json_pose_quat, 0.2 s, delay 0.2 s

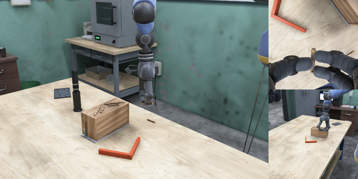R 647 -341 148, 4 15 -99, -48 -86 -15, 1, tips 0 -13 159, 15 11 160, -15 11 160. Base. Camera 1244 434 593, -53 -77 -37, -83 56 0
{"arm": {"position": [0.647, -0.341, 0.148], "rotation": [0.076, -0.965, 0.250, -0.001], "gripper": 0.001, "thumb": [0.000, -0.013, 0.159], "index": [0.015, 0.011, 0.160], "middle": [-0.015, 0.011, 0.160]}, "base": [0.000, 0.000, 0.000]}

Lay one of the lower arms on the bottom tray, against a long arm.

{"arm": {"position": [0.682, -0.431, 0.150], "rotation": [0.092, -0.975, 0.200, -0.009], "gripper": 0.000, "thumb": [0.000, -0.009, 0.156], "index": [0.015, 0.008, 0.158], "middle": [-0.015, 0.008, 0.158]}}
